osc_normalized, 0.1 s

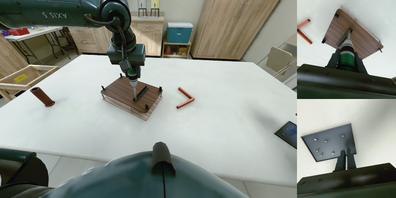R 374 -583 36, 0 0 -100, -53 85 0, 6. L 460 109 222, 34 -1 -94, 0 100 -1, 37. Base. Head 6 45. Camera 110 8 437, 70 7 -71, 10 -99 0

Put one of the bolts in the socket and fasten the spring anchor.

[0.000, 0.000, 0.000, 0.000, 0.000, 0.000, 0.85, 0.000, 0.000, -0.010, 0.000, 0.000, 0.000, 0.99, 0.000, 0.000, 0.000, 0.000, 0.000]
